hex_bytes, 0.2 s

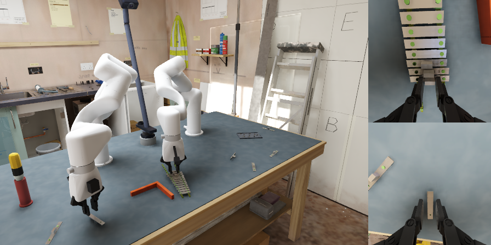R -348 553 750, 0 100 0, 60 0 80, 24. L -62 576 1065, 0 100 0, -98 0 -21, 24. Camera 613, -1 31 95, 100 2 0

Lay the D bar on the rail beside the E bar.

800800800800800800BB38007FF7AE800800800BB2
